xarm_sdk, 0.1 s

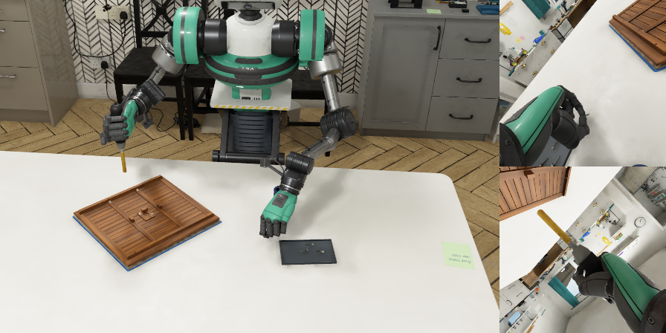R 548 -382 284, 48 -87 -4, 85 48 -24, 0, tips 36 65 102, 20 37 70, 5 35 70, -9 29 69, -21 28 68. L 620 107 18, 4 -3 -100, -87 50 -5, 0, tips 18 -39 106, 19 -52 108, 7 -45 63, -11 -42 57, -22 -41 52. Base. Camera 1855 156 1027, -84 -7 -53, -9 100 0
right.set_servo_cartesian([547.7, -382.4, 283.6, -99.7, 76.0, -160.5])
right.set_gripper_position(0)
right.move_thumb(36.4, 65.4, 101.5)
right.move_index(19.9, 36.9, 69.9)
right.move_middle(5.3, 35.0, 70.4)
right.move_ring(-8.7, 29.3, 68.6)
right.move_little(-20.9, 27.8, 67.8)
left.set_servo_cartesian([620.2, 106.7, 18.1, -177.2, -0.3, -119.8])
left.set_gripper_position(0)
left.move_thumb(17.6, -39.3, 106.1)
left.move_index(19.2, -51.6, 107.9)
left.move_middle(6.7, -44.9, 63.4)
left.move_ring(-10.5, -42.2, 56.9)
left.move_little(-21.6, -41.1, 51.9)
base.move(0.0, 0.0, 0.0)

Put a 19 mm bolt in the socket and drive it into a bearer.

right.set_servo_cartesian([547.4, -382.2, 284.2, -101.0, 75.9, -161.8])
right.move_thumb(33.5, 71.2, 97.9)
right.move_index(20.4, 44.9, 53.0)
right.move_middle(5.2, 43.9, 52.7)
right.move_ring(-10.0, 41.3, 46.6)
right.move_little(-22.1, 39.8, 43.8)
left.set_servo_cartesian([619.7, 108.9, 25.7, -177.9, -0.6, -118.8])
left.move_thumb(17.9, -42.8, 104.5)
left.move_index(19.6, -47.7, 105.7)
left.move_middle(6.7, -45.0, 63.3)
left.move_ring(-10.7, -42.3, 56.6)
left.move_little(-21.2, -41.1, 51.9)
